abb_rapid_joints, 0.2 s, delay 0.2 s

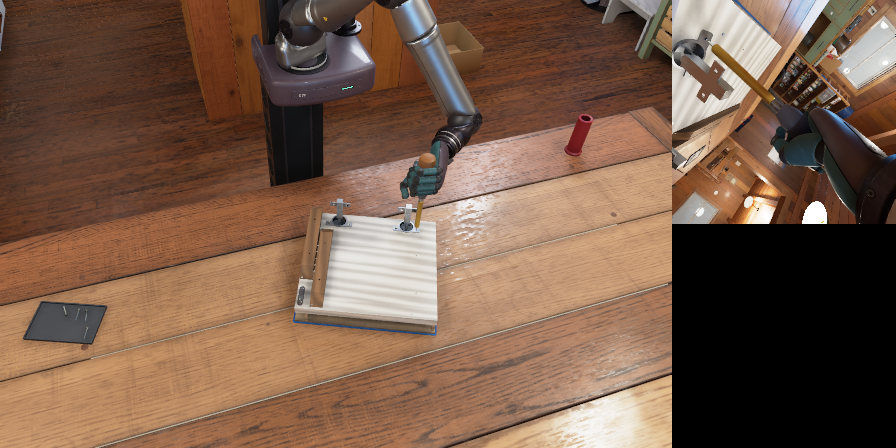R joints -25 55 16 96 87 -92 -128, 536 74 214, 0 -100 -5, 98 1 -21, 0, tips 35 63 103, 20 37 69, 5 35 70, -9 28 69, -21 27 69. Torso joints 703. Base. Camera 1362 -338 1087, -64 21 -74, 31 95 1
MoveAbsJ [-24.8,55.0,16.2,96.0,86.6,-92.1,-128.3], vmax, fine, tool0;
g_MoveTo 0.0;
Set_thumb [35.1,63.4,102.7];
Set_index [20.0,37.0,69.2];
Set_middle [5.5,34.8,70.0];
Set_ring [-8.8,28.2,69.3];
Set_little [-20.8,27.4,68.6];
Set_torso [702.8];
Set_base [0.0,0.0,0.0];

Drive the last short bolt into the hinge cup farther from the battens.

MoveAbsJ [-24.8,55.0,16.4,95.9,86.7,-92.0,-128.3], vmax, fine, tool0;
Set_thumb [34.4,65.0,101.7];
Set_index [20.8,44.0,56.2];
Set_middle [4.2,42.8,56.1];
Set_ring [-10.6,42.1,51.2];
Set_little [-22.7,40.4,47.6];
